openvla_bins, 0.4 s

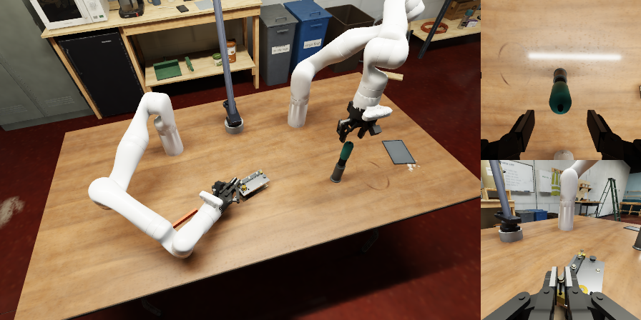R -24 94 1006, 52 -58 63, 85 34 -39, 8. L 405 -88 915, 5 65 76, -96 23 -13, 65. Camera 923, -5 -65 -76

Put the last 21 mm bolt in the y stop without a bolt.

128 130 129 128 128 128 0 128 128 128 128 128 128 195
